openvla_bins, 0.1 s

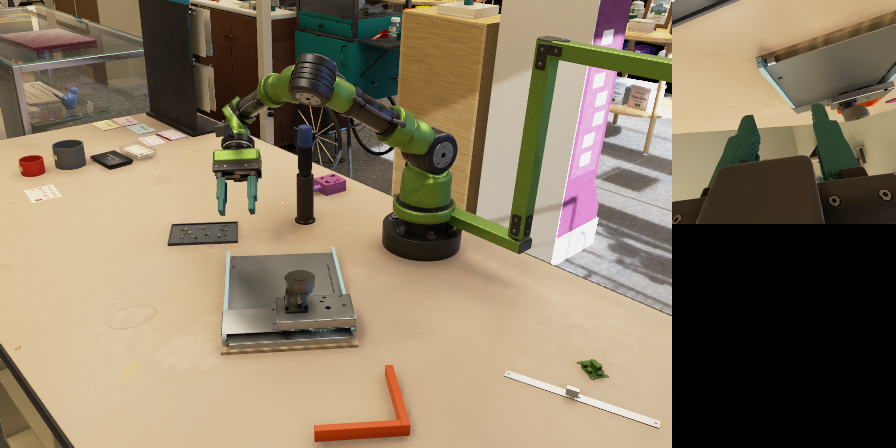R -201 -34 1332, 4 93 -37, 100 -5 -2, 50. Camera 658, 2 -90 -44

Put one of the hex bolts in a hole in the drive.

120 126 142 119 123 129 135
